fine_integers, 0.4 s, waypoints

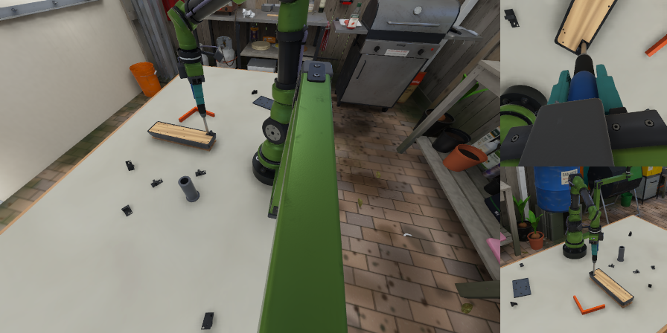R 312 -93 217, 4 2 -100, 60 -80 1, 34. Camera -3 427 540, 14 -60 -78, -97 -23 0
31179,-9317,21672,-29687,-9979,-771,3431

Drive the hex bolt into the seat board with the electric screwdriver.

31168,-9332,21569,-29657,-9850,-755,2419
